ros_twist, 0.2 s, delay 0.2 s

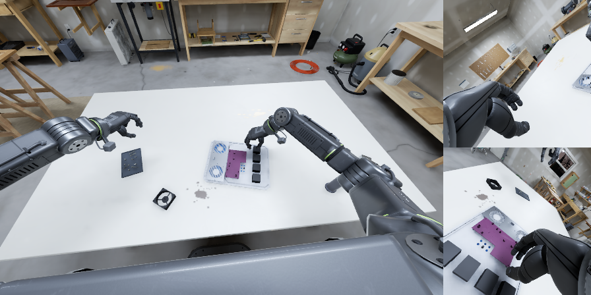R 534 -196 869, -4 -6 -100, 29 96 -7, 20, tips 12 23 105, 20 56 105, 5 55 105, -8 34 55, -18 32 50. L 541 260 1025, 31 -15 -94, -85 40 -34, 28, tips 13 -19 105, 20 -60 105, 5 -60 105, -8 -34 55, -17 -33 50. Base. Head -6 54. Camera 126 -6 1449, 58 -6 -81, -10 -99 0

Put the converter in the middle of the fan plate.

right_twist: {linear: {x: 0.001, y: -0.002, z: 0.001}, angular: {x: 0.00, y: 0.00, z: 0.00}}
right_gripper: {position: 0.019}
right_thumb: {thumb_x: 0.000, thumb_y: 0.000, thumb_z: 0.000}
right_index: {index_x: 0.000, index_y: 0.000, index_z: 0.000}
right_middle: {middle_x: 0.000, middle_y: 0.000, middle_z: 0.000}
right_ring: {ring_x: 0.000, ring_y: 0.000, ring_z: 0.000}
right_little: {little_x: 0.000, little_y: 0.000, little_z: 0.000}
left_twist: {linear: {x: 0.000, y: 0.000, z: 0.000}, angular: {x: 0.00, y: 0.00, z: 0.00}}
left_gripper: {position: 0.029}
left_thumb: {thumb_x: 0.000, thumb_y: 0.000, thumb_z: 0.000}
left_index: {index_x: 0.000, index_y: 0.000, index_z: 0.000}
left_middle: {middle_x: 0.000, middle_y: 0.000, middle_z: 0.000}
left_ring: {ring_x: 0.000, ring_y: 0.000, ring_z: 0.000}
left_little: {little_x: 0.000, little_y: 0.000, little_z: 0.000}
cmd_vel: {linear: {x: -0.025, y: -0.309}, angular: {z: 0.00}}
head: {pan: 0.00, tilt: 0.00}
